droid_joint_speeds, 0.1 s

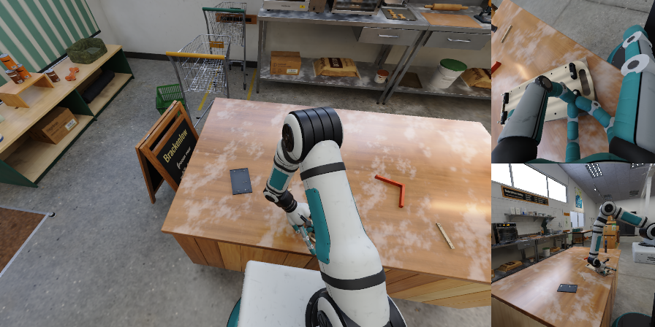R joints -21 55 115 -46 56 -9, 393 -30 41, -23 -73 -64, 20 61 -77, 5, tips 0 -9 131, 103 -33 137, 7 9 132, -7 8 132, -103 -33 137. Torso joints 720. Base. Camera 17 199 900, 61 9 -78, 15 -99 0

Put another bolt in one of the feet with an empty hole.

[-0.02, 0.03, -0.02, 0.02, 0.00, 0.01, 0.98, 0.000, 0.000, 0.000, 0.000, 0.000, 0.000, 0.000, 0.000, 0.000, 0.000, 0.000, 0.000, 0.000, 0.000, 0.000, 0.000, 0.000, 0.000, 0.00]
